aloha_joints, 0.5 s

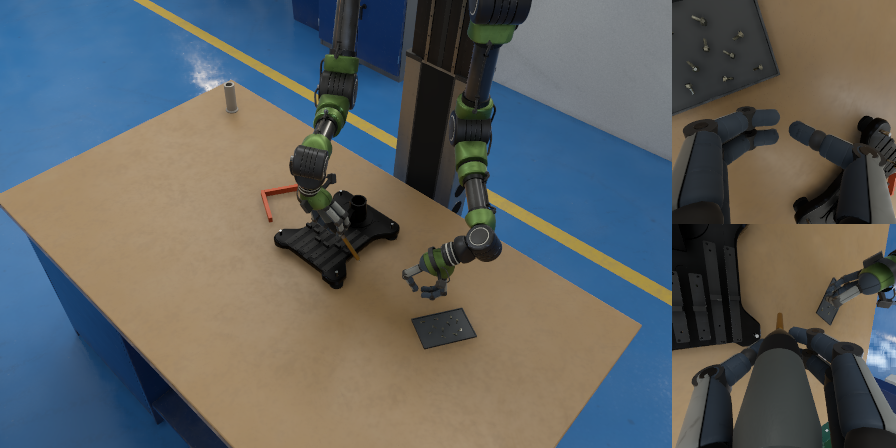R joints -32 24 75 -5 -110 -71, 485 115 197, -24 49 -84, -9 85 52, 17, tips 0 -23 144, 12 13 146, -12 8 146. L joints 44 -9 87 60 -86 70, 408 340 61, 29 -19 -94, 54 -78 32, 9, tips 0 14 129, 12 -13 130, -12 -12 131. Torso joints 748. Base. Camera 1298 857 1330, -52 -48 -71, -69 72 2
[0.771, -0.150, 1.521, 1.039, -1.505, 1.229, 0.07, 0.000, 0.014, 0.129, 0.012, -0.013, 0.130, -0.012, -0.012, 0.131, -0.565, 0.426, 1.309, -0.083, -1.928, -1.246, 0.14, 0.000, -0.023, 0.144, 0.012, 0.013, 0.146, -0.012, 0.008, 0.146, 0.748, 0.000, 0.000, 0.000]

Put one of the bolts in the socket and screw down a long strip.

[0.741, -0.134, 1.529, 0.913, -1.350, 1.558, 0.07, 0.000, 0.013, 0.129, 0.012, -0.013, 0.130, -0.012, -0.012, 0.131, -0.558, 0.308, 1.513, -0.286, -1.917, -1.424, 0.02, 0.000, -0.001, 0.135, 0.012, -0.012, 0.132, -0.012, 0.001, 0.143, 0.748, 0.000, 0.000, 0.000]
